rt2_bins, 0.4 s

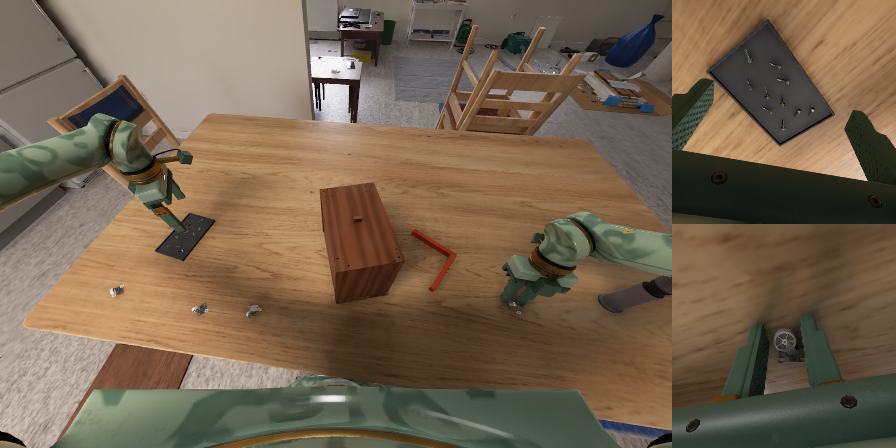R 330 -435 14, -25 6 -97, -21 -98 0, 27. L 531 414 109, 0 0 -100, -93 -38 0, 108. Base. Head 0 54. Camera 154 0 566, 59 0 -81, 0 -100 0

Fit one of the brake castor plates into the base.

0 128 128 129 128 128 128 199 128 128 128 128 128 128 4 128 128 128 128 128
